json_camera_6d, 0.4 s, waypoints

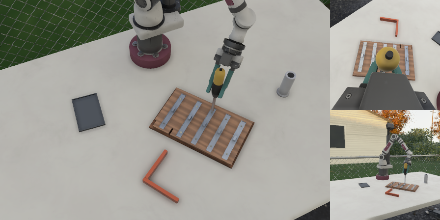R 164 -60 1144, -32 89 34, -87 -41 27, 32. Camera 1071, 0 -56 -83
{"arm": {"position": [0.164, -0.060, 1.144], "rotation": [-0.384, 0.207, -0.900, -0.868, -0.415, 0.274], "gripper": 0.032}}

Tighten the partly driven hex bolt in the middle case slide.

{"arm": {"position": [0.165, -0.056, 1.151], "rotation": [-0.384, 0.208, -0.899, -0.868, -0.414, 0.275], "gripper": 0.000}}
